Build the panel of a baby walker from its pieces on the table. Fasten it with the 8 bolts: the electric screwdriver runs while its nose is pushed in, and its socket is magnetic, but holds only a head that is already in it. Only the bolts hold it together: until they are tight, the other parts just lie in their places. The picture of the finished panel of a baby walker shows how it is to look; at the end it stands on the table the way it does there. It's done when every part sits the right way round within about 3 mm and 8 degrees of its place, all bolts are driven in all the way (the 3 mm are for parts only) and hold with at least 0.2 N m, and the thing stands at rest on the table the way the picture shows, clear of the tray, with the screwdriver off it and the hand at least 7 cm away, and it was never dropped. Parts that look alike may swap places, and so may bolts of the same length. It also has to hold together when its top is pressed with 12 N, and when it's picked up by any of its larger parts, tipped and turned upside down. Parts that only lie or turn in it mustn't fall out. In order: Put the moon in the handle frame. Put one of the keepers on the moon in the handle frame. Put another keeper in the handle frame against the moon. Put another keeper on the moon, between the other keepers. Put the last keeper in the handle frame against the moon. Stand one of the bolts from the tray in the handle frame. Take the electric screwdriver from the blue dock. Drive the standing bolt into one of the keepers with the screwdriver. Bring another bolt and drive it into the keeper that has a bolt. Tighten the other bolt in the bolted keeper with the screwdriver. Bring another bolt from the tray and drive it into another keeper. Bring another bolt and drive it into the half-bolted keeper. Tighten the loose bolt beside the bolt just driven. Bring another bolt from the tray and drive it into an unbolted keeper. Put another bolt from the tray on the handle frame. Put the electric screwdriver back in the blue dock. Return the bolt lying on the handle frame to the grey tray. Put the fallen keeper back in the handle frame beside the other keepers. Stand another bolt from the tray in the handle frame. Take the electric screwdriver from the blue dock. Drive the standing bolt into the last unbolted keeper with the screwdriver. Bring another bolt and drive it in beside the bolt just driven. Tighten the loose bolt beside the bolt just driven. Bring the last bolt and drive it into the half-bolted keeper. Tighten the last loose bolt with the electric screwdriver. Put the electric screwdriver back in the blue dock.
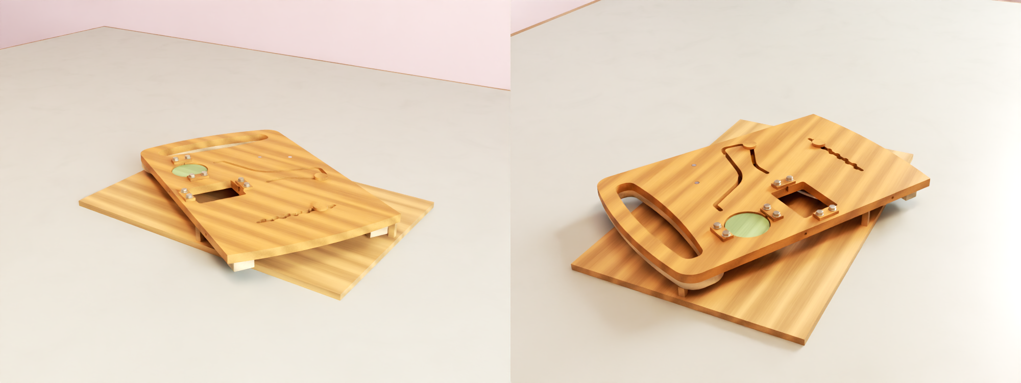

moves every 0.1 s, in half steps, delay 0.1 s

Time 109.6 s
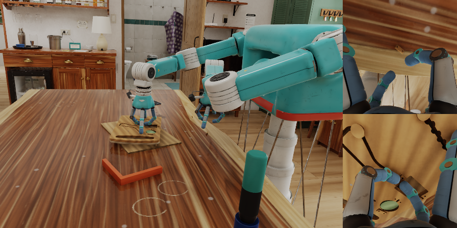C517 R471590505501600500600499501005t500491611i590500614m500509612r410500613e516529562 L537585509500600500407500536025t500519611i596500609m500480611r404500609e534537437

R500498500t500498500m500501500
Rt500496501m500502500
Rt500496500m500504499
Rt500497500m500504500
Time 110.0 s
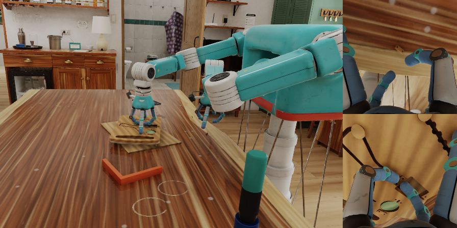C517 R471590505500600500600500501009t500488612i591500613m500510611r410500613e516529562 L537585509500600500407500536025t500519611i596500609m500480611r404500609e534537437

hold
hold
R502494499t500498500i501500499m500503500r498500499
R502490499i504500497m500502500r496500497
R503484501t500496500m500504500r496500496
